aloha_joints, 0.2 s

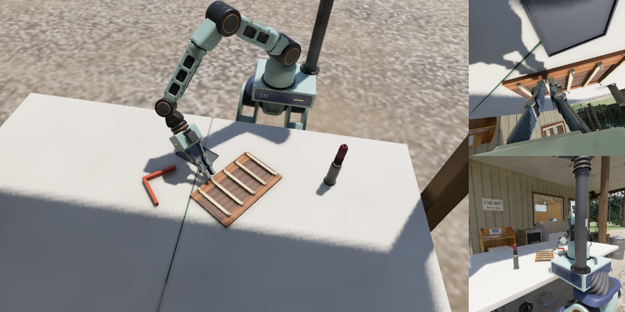R joints 48 50 3 92 48 62 45, 515 -215 47, 37 61 -70, -84 54 2, 12. Torso joints 280. Base. Camera 1290 -49 1035, -66 -6 -75, -15 99 5
[0.831, 0.877, 0.058, 1.603, 0.841, 1.080, 0.784, 0.08, 0.280, 0.000, 0.000, 0.000]

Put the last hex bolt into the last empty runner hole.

[0.832, 0.847, 0.039, 1.591, 0.778, 1.137, 0.774, 0.08, 0.280, 0.000, 0.000, 0.000]
